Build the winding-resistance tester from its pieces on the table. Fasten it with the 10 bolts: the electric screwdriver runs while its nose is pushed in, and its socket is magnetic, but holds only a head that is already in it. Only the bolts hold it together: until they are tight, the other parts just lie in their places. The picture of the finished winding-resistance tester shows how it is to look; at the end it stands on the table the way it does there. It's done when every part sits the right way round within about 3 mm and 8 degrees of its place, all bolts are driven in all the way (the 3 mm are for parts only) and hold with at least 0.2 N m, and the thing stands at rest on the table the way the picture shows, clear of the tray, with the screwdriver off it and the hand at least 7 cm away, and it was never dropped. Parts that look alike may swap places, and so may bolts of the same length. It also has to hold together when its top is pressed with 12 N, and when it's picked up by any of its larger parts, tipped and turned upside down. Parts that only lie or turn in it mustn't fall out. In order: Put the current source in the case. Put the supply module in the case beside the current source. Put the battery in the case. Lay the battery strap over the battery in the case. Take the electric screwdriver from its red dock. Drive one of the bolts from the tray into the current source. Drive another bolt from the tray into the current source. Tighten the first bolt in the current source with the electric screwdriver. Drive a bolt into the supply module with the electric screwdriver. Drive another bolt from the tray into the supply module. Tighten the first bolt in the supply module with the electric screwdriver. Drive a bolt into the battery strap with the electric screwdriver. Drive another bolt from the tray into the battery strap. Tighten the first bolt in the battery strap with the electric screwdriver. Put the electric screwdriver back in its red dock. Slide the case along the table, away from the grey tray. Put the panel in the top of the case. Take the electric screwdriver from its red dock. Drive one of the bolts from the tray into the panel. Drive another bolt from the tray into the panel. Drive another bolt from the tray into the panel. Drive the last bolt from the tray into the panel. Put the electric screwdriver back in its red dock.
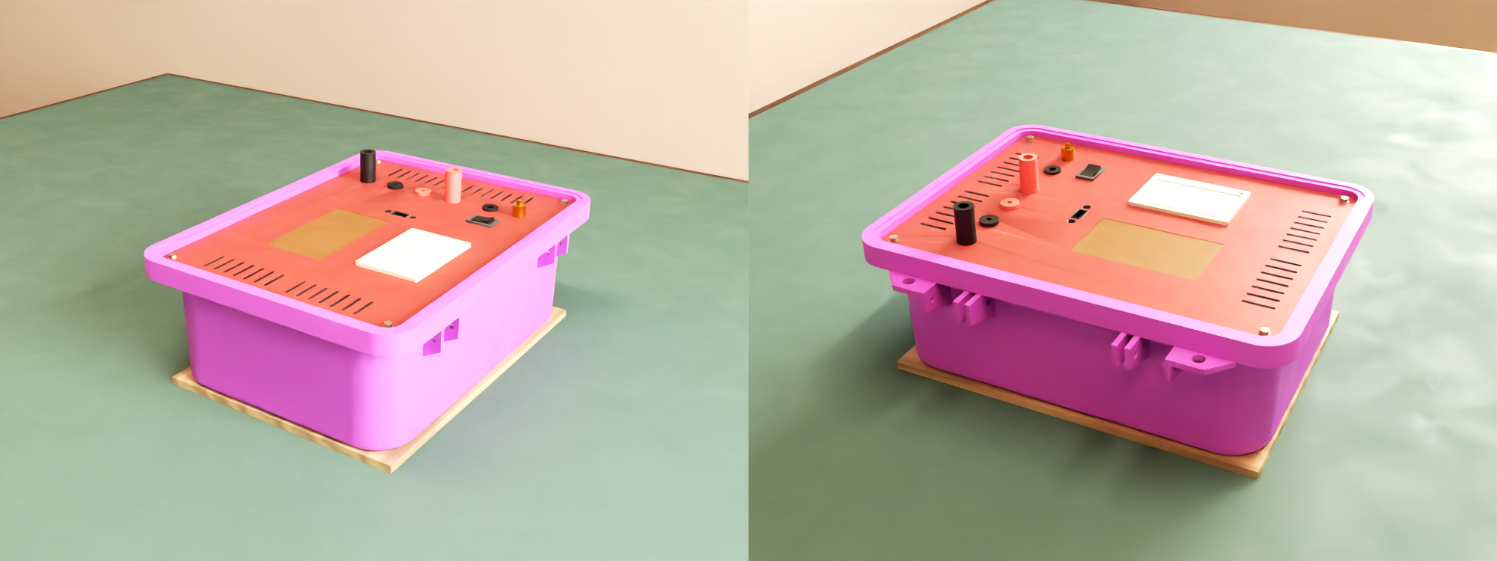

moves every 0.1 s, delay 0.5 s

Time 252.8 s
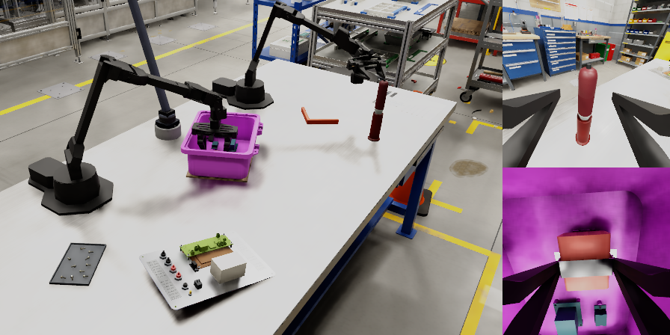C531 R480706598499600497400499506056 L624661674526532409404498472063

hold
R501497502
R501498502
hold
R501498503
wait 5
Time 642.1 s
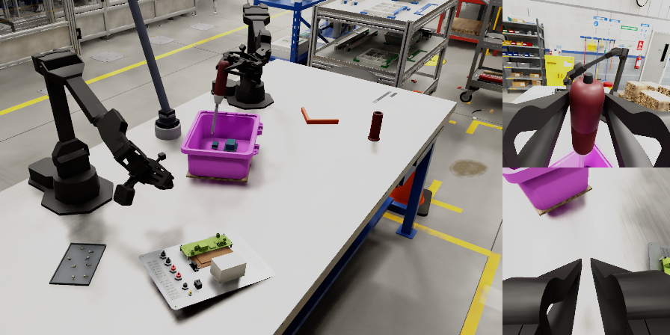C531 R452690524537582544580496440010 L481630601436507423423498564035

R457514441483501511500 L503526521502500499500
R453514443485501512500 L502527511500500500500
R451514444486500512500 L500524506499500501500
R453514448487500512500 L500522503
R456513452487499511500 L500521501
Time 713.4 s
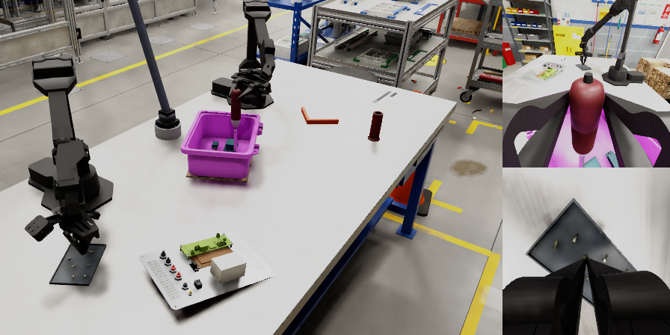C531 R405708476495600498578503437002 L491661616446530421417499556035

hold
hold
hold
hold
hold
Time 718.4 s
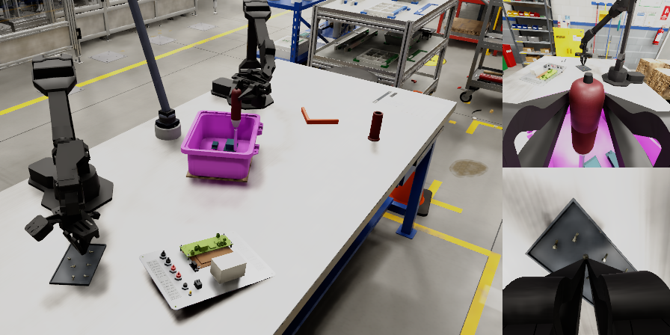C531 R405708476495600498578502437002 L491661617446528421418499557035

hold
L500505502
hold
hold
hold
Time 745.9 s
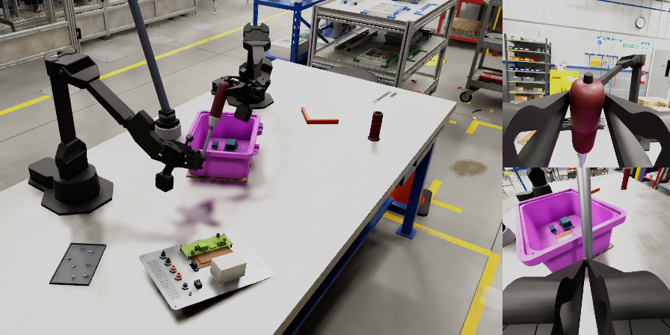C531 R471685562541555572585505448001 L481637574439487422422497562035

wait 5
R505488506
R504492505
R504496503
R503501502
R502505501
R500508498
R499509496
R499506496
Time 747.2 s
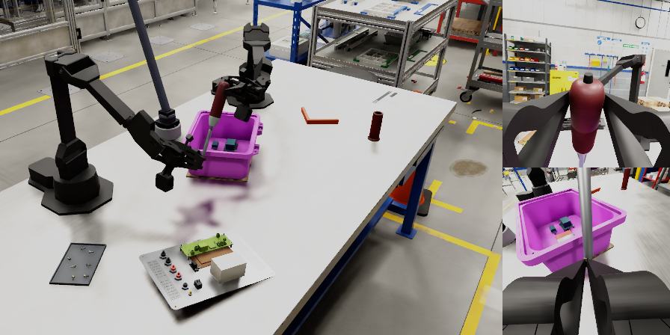C531 R471685562541555572585504448001 L481637574439487422422497562035

R500502496
hold
hold
hold
hold
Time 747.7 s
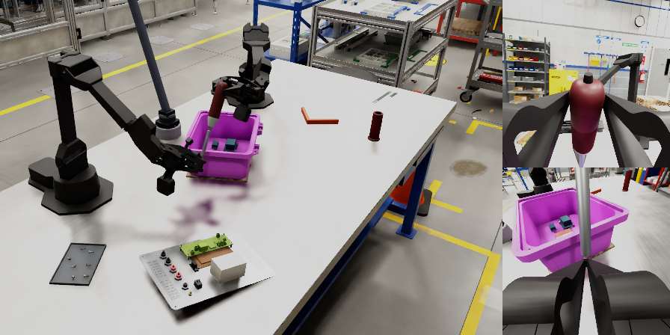C531 R471688562541554574586503450001 L479638574438488423422498563035

hold
hold
hold
hold
hold
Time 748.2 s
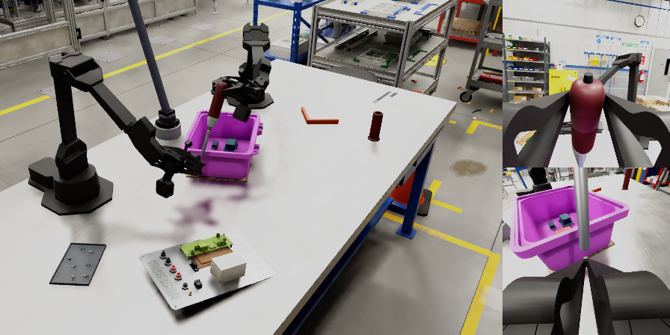C531 R471689562542554574586503449002 L479638574438488423422498563035

hold
hold
hold
hold
hold
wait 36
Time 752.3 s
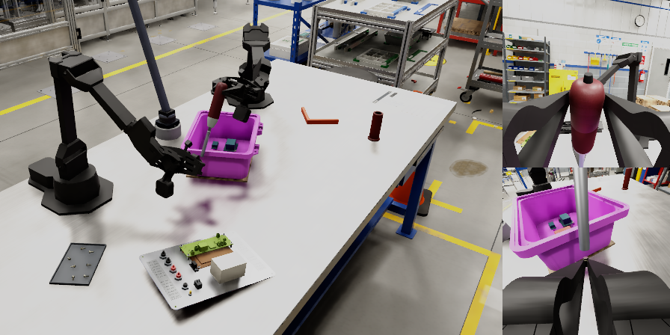C531 R471689562541554574586503449002 L479639574438488423422498563035

hold
hold
hold
hold
hold
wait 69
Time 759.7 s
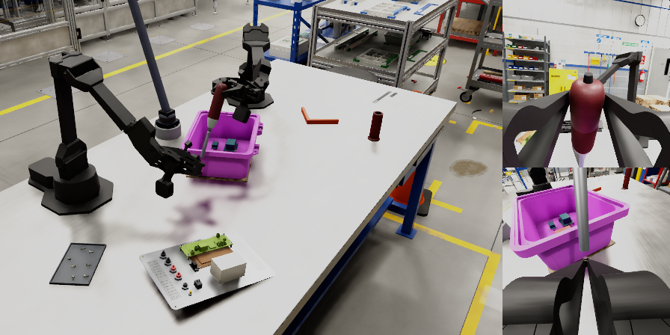C531 R471689562541554574586503449002 L479639574438489423422498563035

hold
hold
hold
hold
hold
R504491500
R505484502 L498478504
R506482503
R506481503
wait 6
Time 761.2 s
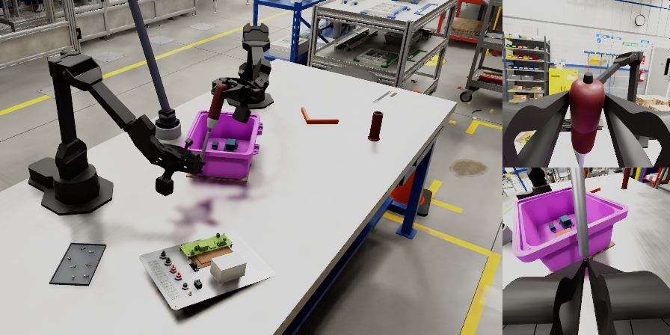C531 R471688562541554573585505448002 L479639574438489423422498563035

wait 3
R504487502
R504486502
R504485502
R505483503
R506481503
R506479503
R507477504
R507476504
R508476504
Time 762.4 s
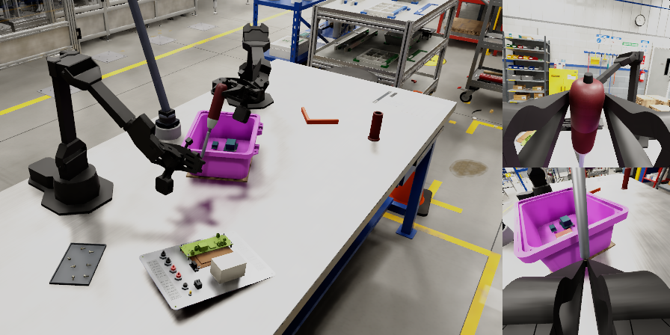C531 R471687562541554573585505448002 L479639574438489422422497563035

hold
hold
hold
hold
hold
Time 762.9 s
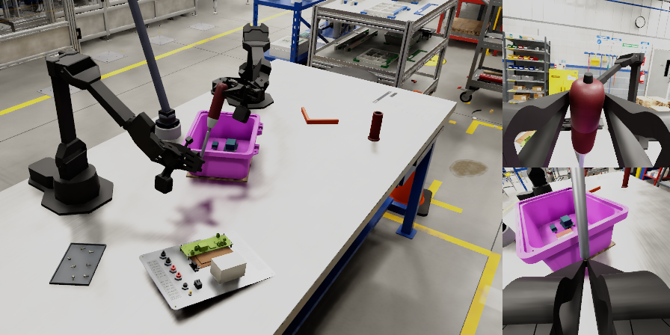C531 R471686562540555573585507448002 L479639574438488422422497563035

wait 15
R507478505
R508477505
R508476506
R509475506
R509475507
R509475507
R508475507
hold
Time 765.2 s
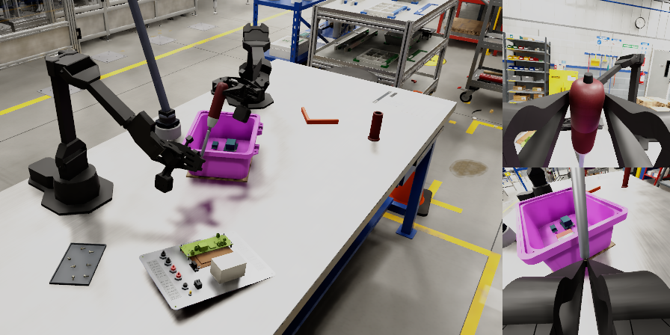C531 R471686562540556573585507448002 L480638574438487422422496563035

hold
hold
hold
hold
hold
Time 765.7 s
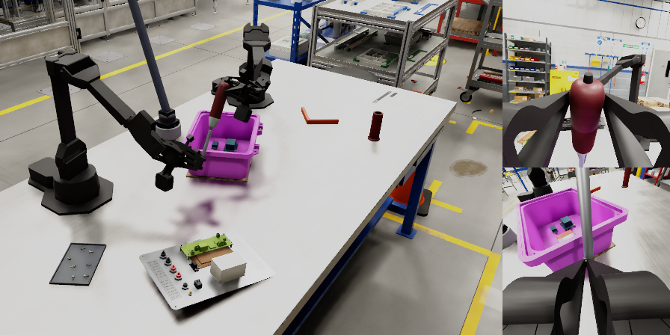C531 R471685562540556573585507448001 L481638574439487422422497562035

hold
hold
hold
hold
hold
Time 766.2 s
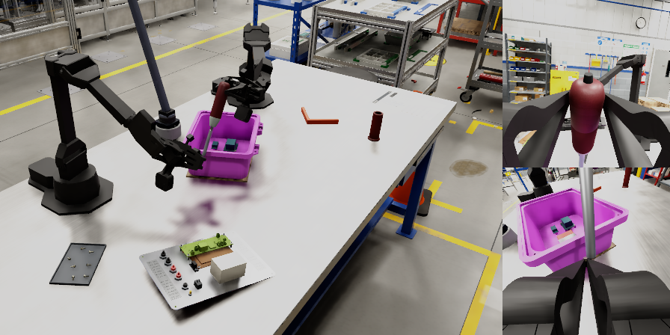C531 R471685563540556573585507448001 L481638574439487422422497562035

hold
hold
hold
hold
hold
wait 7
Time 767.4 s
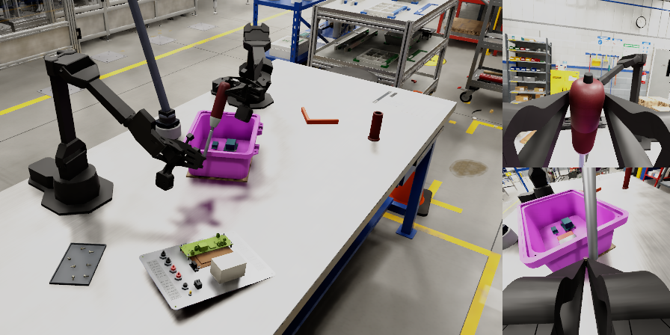C531 R471684563540556573586506449001 L481638574439487422421497562035

hold
hold
hold
hold
hold
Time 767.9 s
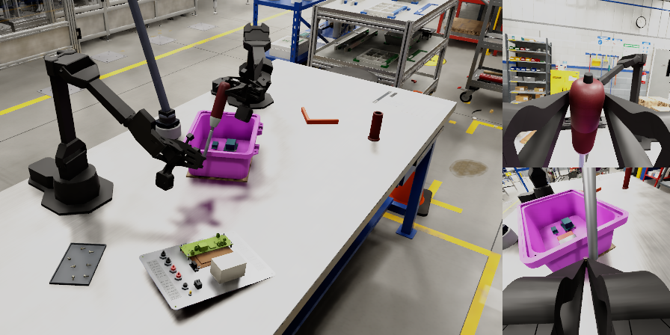C531 R471684563540556573586506449001 L481638574439487422421497562035

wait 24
R506484503
R504489502
R503494500
R501499499
R500504497
R498508495
R498508494
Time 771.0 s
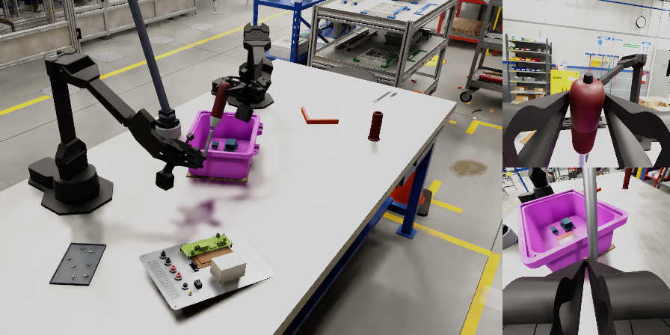C531 R471684563540556573586506449002 L481638574439487422421498562035

hold
hold
hold
hold
hold
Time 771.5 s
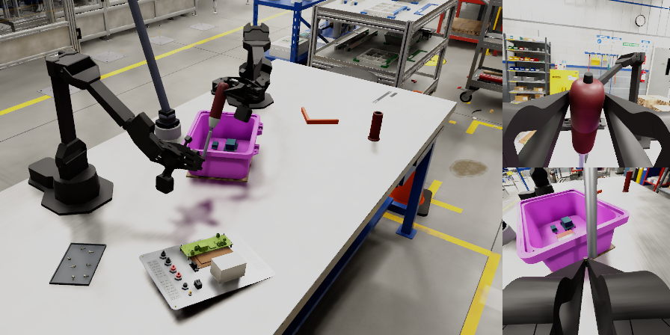C531 R470686562541554574586503450002 L480638574438488422422498562035

hold
hold
hold
hold
hold
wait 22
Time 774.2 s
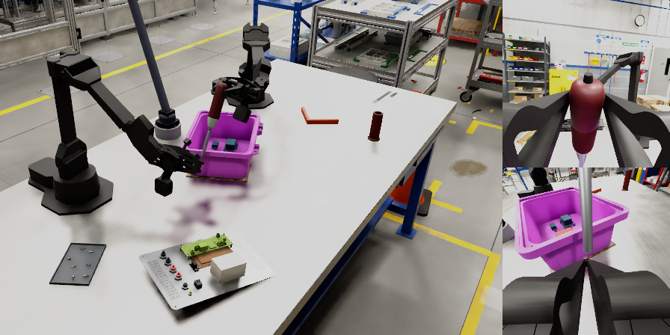C531 R470688562541554574586503449002 L479639574438488422422498563035

hold
hold
hold
hold
hold
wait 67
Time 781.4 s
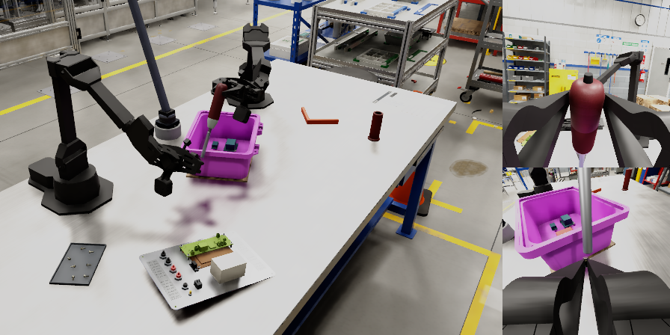C531 R470688562541554574586503449002 L479639574438489422422498563035

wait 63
R505496500
R508495503 L498477504
R511495505
R510494506
hold
hold
hold
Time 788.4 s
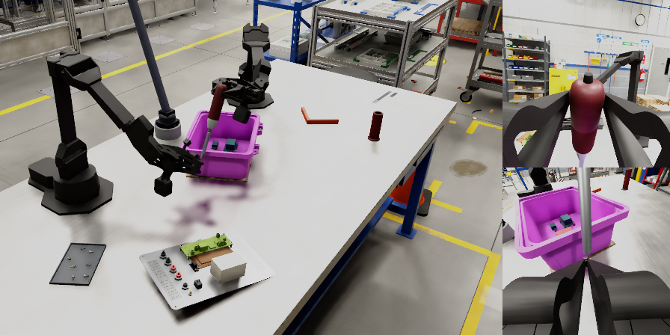C531 R470688562542554573586503449002 L479640574438489422422498563035

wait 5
R505493499
R505492497
L498477504
R505493497
hold
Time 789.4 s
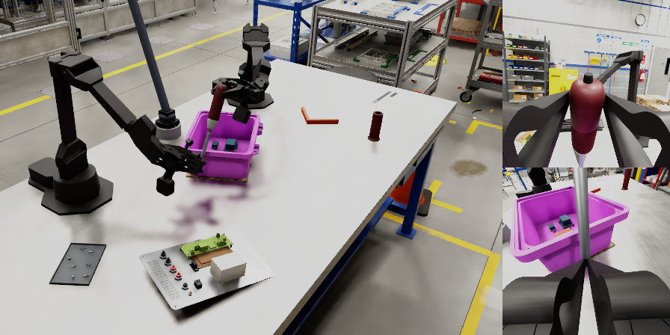C531 R471688563542554573586503449002 L479640574438489422422498563035

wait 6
R504495497
R503495496
hold
R503495497
hold
hold
hold
hold
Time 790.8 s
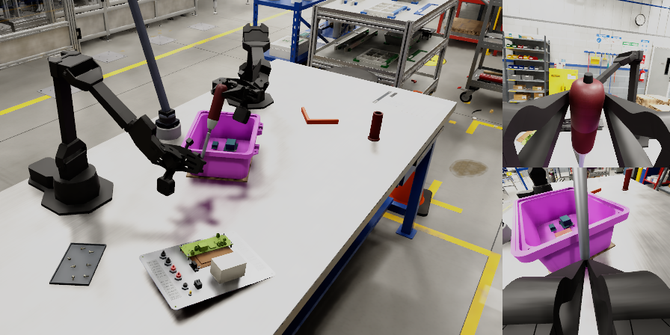C531 R471688563541554574586503449002 L479640574438489422422498563035

hold
hold
R503494499
R504492501
R504491502
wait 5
R504490502
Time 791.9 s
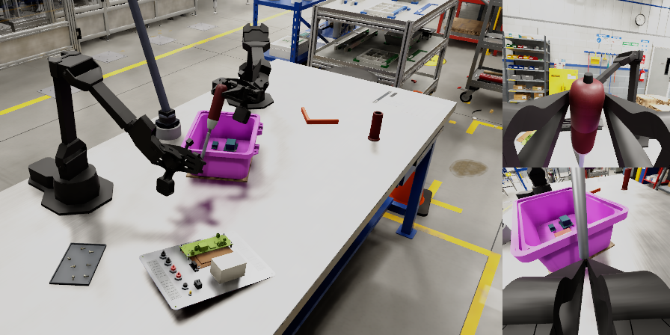C531 R471688562541554573586504449002 L479640574438489422422498563035

hold
hold
hold
R505490503
hold
R505489503
hold
hold
hold
R505489502
hold
hold
hold
R503491503
R501492504
R500493504
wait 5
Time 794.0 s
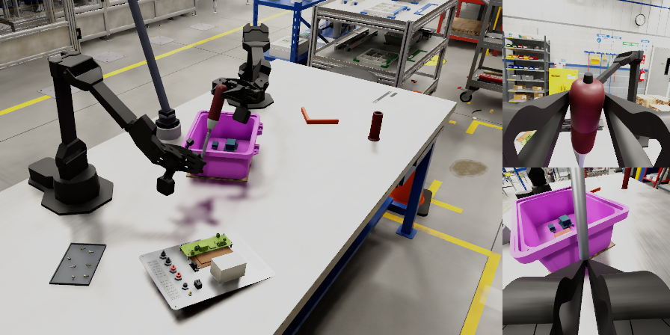C531 R472688563541554573585505448002 L479640574438489422422498563035

hold
hold
R501492502
R503492499
R505492496
R505492495
hold
R506493496
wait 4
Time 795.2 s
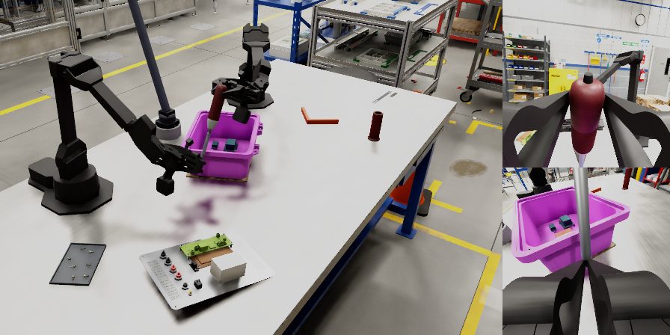C531 R471688563541554574586504449002 L479640574438489422422498563035

hold
hold
R505490499
R505487499
R506485500
R506482501
R507479502
R507478503
R507478503
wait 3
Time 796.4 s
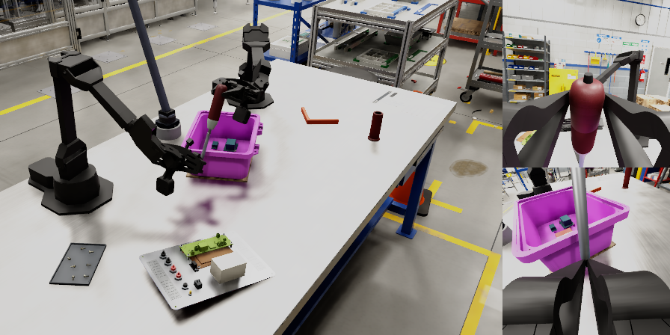C531 R471688563540554574586506449002 L479640574438489422422498563035

hold
hold
hold
hold
hold
hold
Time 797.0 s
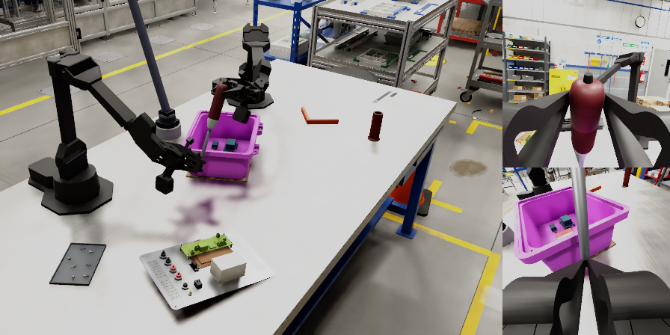C531 R471687563540555573585506448002 L479639574438488422422497563035

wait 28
R507481504
hold
hold
hold
hold
hold
hold
hold
hold
hold
hold
hold
hold
hold
R507481504
R507480503
R508479503
R508478502
R509477501
R509476500
R509476500
R509476500
hold
hold
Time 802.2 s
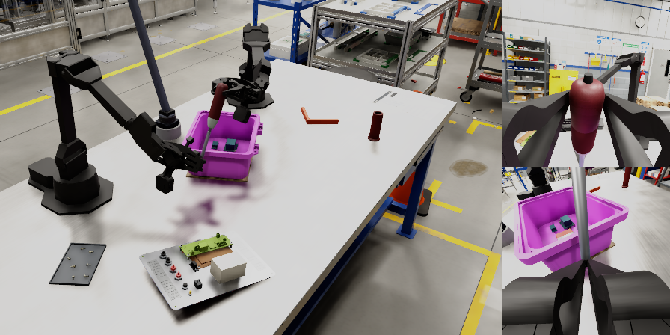C531 R471687562540555573585506448002 L480639574438488422422497563035

hold
hold
hold
hold
hold
hold
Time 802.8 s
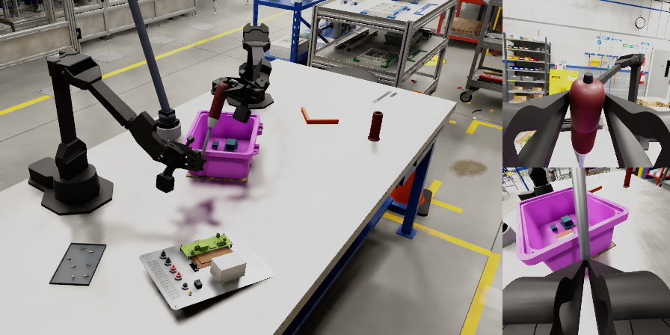C531 R471686562539556573586507449002 L480639574438487422422497562035

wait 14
R508477502
hold
R508476503
R508476504
R508476504
R508476504
hold
hold
hold
hold
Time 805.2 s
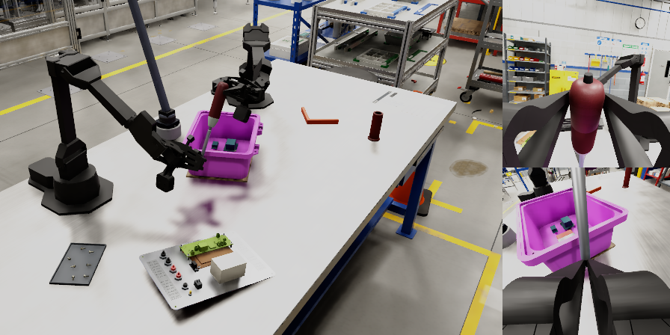C531 R471685562539556573586507449002 L480638574438487422422497562035

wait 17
R507480504501500494516
R505487502500500496500
R504492501500500498500
R503493502
hold
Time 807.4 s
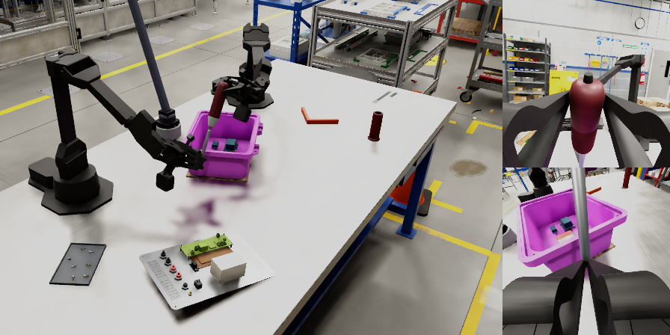C531 R471685562540556573586507449002 L480638574438487422422497563035

hold
hold
hold
hold
hold
hold
